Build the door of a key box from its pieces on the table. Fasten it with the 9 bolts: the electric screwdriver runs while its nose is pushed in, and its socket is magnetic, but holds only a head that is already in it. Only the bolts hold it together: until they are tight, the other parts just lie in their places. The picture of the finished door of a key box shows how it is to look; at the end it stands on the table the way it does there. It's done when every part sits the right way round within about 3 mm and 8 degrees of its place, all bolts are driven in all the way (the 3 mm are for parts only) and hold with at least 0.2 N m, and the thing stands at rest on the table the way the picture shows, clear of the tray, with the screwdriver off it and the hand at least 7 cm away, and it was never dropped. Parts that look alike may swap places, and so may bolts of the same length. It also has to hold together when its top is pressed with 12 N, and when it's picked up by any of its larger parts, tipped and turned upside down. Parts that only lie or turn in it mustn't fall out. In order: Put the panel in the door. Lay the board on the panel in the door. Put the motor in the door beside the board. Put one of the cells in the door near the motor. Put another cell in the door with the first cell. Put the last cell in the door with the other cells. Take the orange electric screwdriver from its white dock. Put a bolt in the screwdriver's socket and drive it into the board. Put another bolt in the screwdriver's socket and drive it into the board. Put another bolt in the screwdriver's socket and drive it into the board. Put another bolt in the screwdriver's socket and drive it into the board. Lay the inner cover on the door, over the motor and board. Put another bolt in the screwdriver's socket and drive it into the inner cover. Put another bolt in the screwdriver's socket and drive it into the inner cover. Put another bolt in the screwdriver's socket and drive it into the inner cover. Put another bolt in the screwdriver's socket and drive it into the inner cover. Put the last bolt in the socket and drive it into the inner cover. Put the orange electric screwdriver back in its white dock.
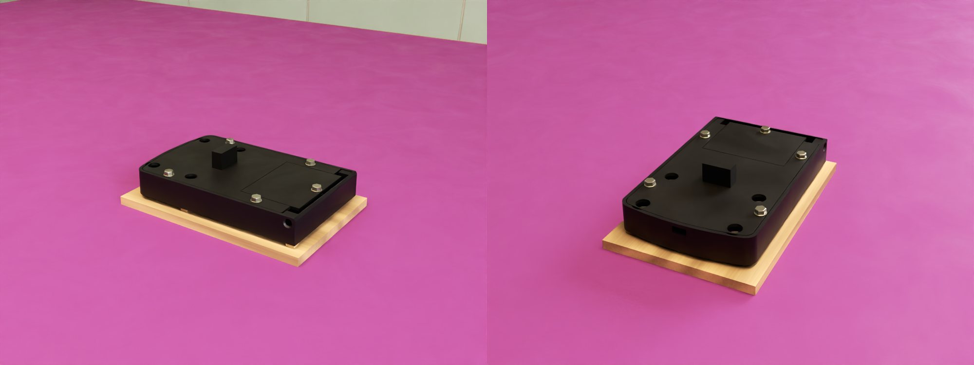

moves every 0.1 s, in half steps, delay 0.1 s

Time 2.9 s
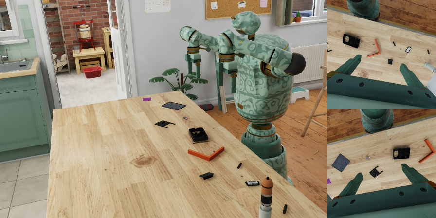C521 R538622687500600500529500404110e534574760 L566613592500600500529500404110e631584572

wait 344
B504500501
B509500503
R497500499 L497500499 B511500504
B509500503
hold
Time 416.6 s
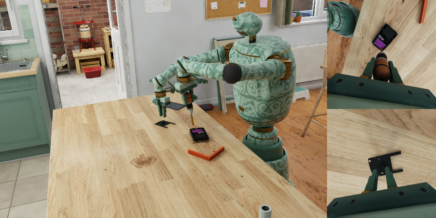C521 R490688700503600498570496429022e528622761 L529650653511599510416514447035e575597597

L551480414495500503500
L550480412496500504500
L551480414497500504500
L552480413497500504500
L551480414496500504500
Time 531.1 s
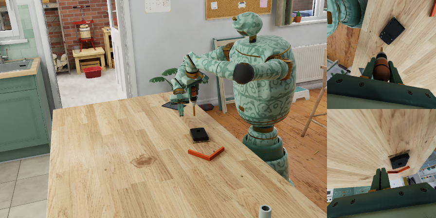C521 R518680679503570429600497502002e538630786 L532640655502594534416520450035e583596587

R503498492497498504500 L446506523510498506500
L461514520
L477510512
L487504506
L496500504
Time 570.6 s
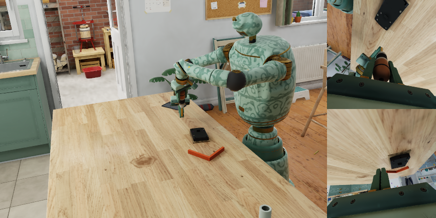C521 R518681678503569428600500504002e538632785 L518646662497590544415521451034e577604594

L502492499
hold
L501498502
hold
hold
hold
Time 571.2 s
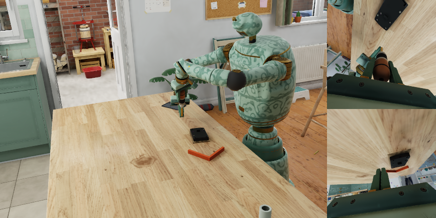C521 R518680678503569427600500505002e538632785 L518646661497590544415521451034e577604594

R502498499498500501514
R502498499498500501506
hold
hold
R500498500500500500505 L502494499
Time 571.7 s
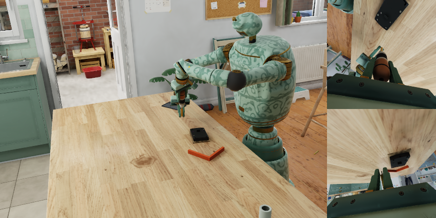C521 R518680677503568427600501505010e538632785 L518646661497590544415521451034e577604593

L501492497
L503488496
R503500501 L503486496
L503488496
hold
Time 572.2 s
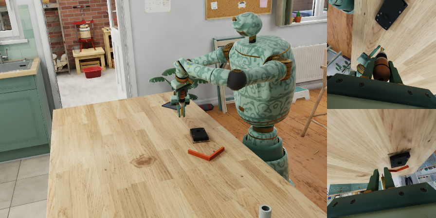C521 R518680677503568427600500505015e538632785 L518644661497590544415521451034e577603593

hold
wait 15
R501496502 L500494500
R502490508 L500486500
R501482520 L504480498496500500500
R497474539503500501500 L515484495485500501500
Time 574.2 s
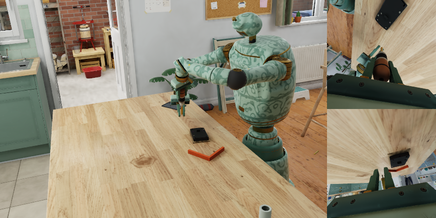C521 R518679679503568427600500505015e538632786 L518642660497590544416521451034e577603593

R493474562509502500500 L523494493476500501500
R489490584517504498500 L529506490470500499500
R485508599521504496500 L531514491470500497500
R482516603523502497500 L530518489468500498500
R482516603526504498500e524468539 L530520489468500498500
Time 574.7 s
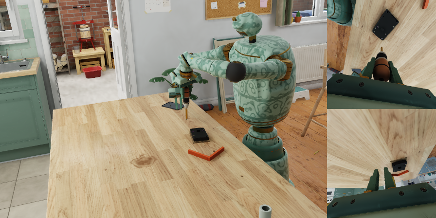C521 R514676700502577436600499502015e543625798 L525644658498598519416509447034e577595595

R483514605528504497500 L525528492475500499500
R484512606528504497500 L518532495482500500500
R485514604526506498500 L511526499
R484512602526506498500 L503516501
R485510604527504500500 L502508499
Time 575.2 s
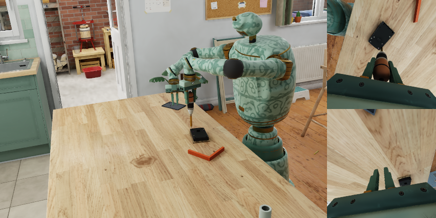C521 R510680728500590456600498497015e550618808 L529652657498600502416500446034e575592599

R483510605527504500500 L502502499
R481512608527506500500
R480512607527506500500
R480512607527506500500
R482516597524506499503
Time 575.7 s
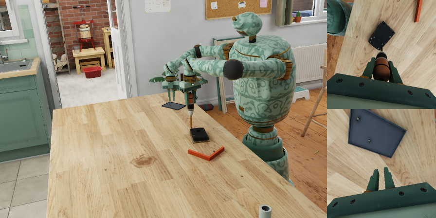C521 R504683757499598479600499492015e557614814 L530653656499600502416500446034e575593599

R489534566518504500500
R497546538512502501497 L500498500
R499538516 L500498500499500498500
R500520504
R503510501
